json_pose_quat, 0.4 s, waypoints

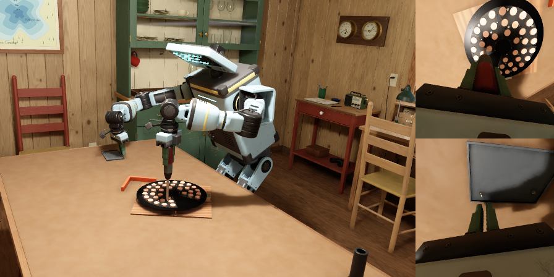R 519 -266 31, -24 -5 -97, 19 -98 0, 7. L 570 361 202, -1 -1 -100, -87 -50 1, 32. Base. Camera 1220 1587 719, -54 -79 -29, -84 54 6
{"right": {"position": [0.519, -0.266, 0.031], "rotation": [0.012, 0.988, 0.096, -0.123], "gripper": 0.007}, "left": {"position": [0.570, 0.361, 0.202], "rotation": [0.005, 0.866, -0.500, -0.001], "gripper": 0.032}, "base": [0.000, 0.000, 0.000]}

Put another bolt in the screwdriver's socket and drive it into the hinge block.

{"right": {"gripper": 0.009}, "left": {"position": [0.569, 0.359, 0.202], "rotation": [-0.001, 0.866, -0.499, -0.001], "gripper": 0.000}}
